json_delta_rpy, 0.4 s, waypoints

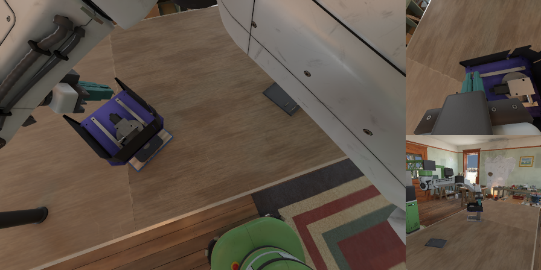R 812 332 193, 39 -49 -78, -87 -48 -14, 6. Base. Head -20 68. Camera 495 176 507, 34 -13 -93, -34 -94 0

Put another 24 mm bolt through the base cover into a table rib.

{"arm": {"position": {"x": -0.5, "y": 4.4, "z": -21.0}, "rotation": {"roll": 0.0, "pitch": -0.1, "yaw": 0.3}, "grip": 0.00}, "base": {"forward": 0.0, "left": -0.1, "turn_left": 0.0}, "head": {"pan": -0.1, "tilt": 0.0}}
